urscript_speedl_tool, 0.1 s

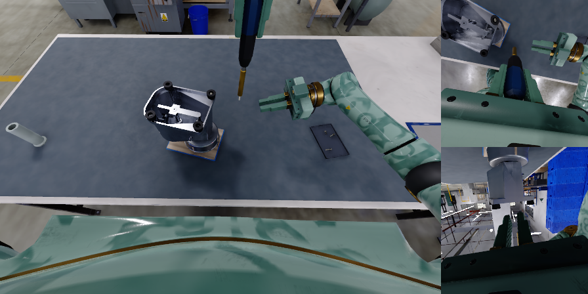R 128 386 342, -97 22 -8, 11 15 -98, 12. L 51 167 327, 0 100 0, 100 0 -2, 28. Base. Head 1 62. Camera 1351, 0 89 46, 100 0 0

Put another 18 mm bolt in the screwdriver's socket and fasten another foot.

speedl(in_tool([0.071, 0.047, -0.138, -0.20, 0.52, -1.25]), a=5) # right
rq_move(228) # right
speedl(in_tool([-0.103, -0.189, -0.020, 0.00, 0.00, 0.00]), a=5) # left
rq_move(214) # left
set_base([0.000, 0.000, 0.00])
set_head([0.00, 0.00])
